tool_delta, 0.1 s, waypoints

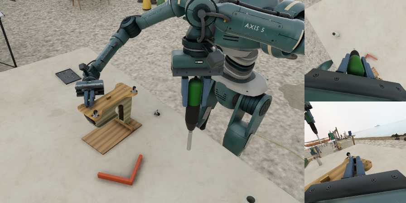R -244 602 807, 13 2 -99, -99 1 -13, 8. L 100 376 510, 1 99 -14, -100 1 -3, 34. Base. Camera 800, 0 60 80, 100 0 0

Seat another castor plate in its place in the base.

R500500500500499499492 L500500499500500500466 B500500500
